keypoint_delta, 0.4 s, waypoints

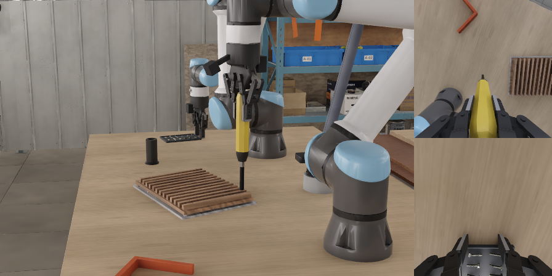R -32 517 2322, 0 100 1, 35 1 -94, 50. L 79 236 1293, 0 100 1, -50 -1 87, 29. Camera 539, 0 23 97, 100 0 0

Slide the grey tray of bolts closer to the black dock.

R473499489500500496497500505 L500499500505500491495500509
